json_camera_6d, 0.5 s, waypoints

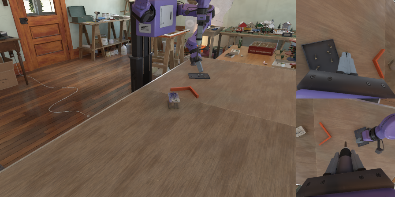R 313 -385 1247, 0 89 45, 22 -44 87, 34. L 369 -198 1428, 27 95 -17, -50 -1 -86, 2. Base. Camera 524, 0 -89 -45
{"right": {"position": [0.313, -0.385, 1.247], "rotation": [-0.976, -0.095, 0.196, 0.218, -0.437, 0.873], "gripper": 0.034}, "left": {"position": [0.369, -0.198, 1.428], "rotation": [0.821, -0.317, -0.474, -0.502, -0.008, -0.865], "gripper": 0.002}, "base": [0.000, 0.000, 0.000]}

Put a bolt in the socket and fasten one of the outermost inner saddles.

{"right": {"position": [0.313, -0.386, 1.247], "rotation": [-0.976, -0.095, 0.196, 0.218, -0.437, 0.873], "gripper": 0.001}, "left": {"position": [0.346, -0.201, 1.393], "rotation": [0.486, -0.553, -0.677, -0.859, -0.160, -0.486], "gripper": 0.000}, "base": [0.000, 0.000, 0.000]}
